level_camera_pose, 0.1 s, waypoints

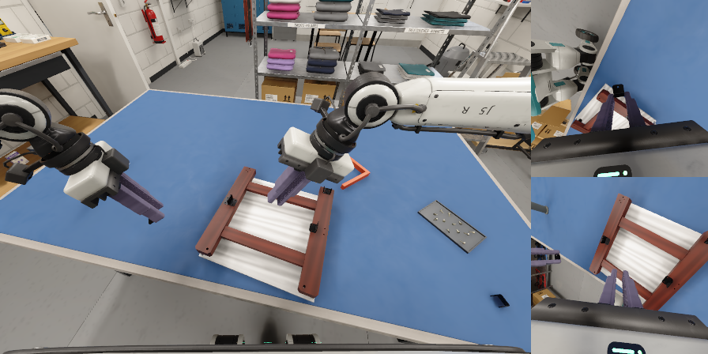R 26 358 252, -45 89 0, 89 45 0, 14. L -253 382 233, 32 95 0, -46 16 87, 25. Base. Camera 533, 0 75 66, 100 0 0
R506589313455589500589545500014 L437596308532595500454516587025 B500500500

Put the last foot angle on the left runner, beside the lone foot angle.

R506591313455589500589545500014 L442595309539592500437527573001 B500500501
